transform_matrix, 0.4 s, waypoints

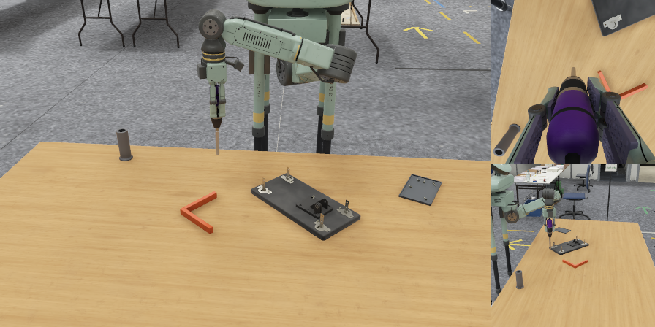R 576 -231 256, 0 -1 -100, 93 37 0, 36. Base. Camera 1823 -4 788, -86 -10 -50, -11 99 -1
matrix: -0.369 0.929 0.002 0.576 0.929 0.369 -0.009 -0.231 -0.009 -0.001 -1.000 0.256; gripper: 0.036
base: 0.000 0.000 0.000

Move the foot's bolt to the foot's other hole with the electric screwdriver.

matrix: -0.369 0.929 0.000 0.632 0.929 0.369 -0.004 -0.072 -0.004 -0.001 -1.000 0.239; gripper: 0.020
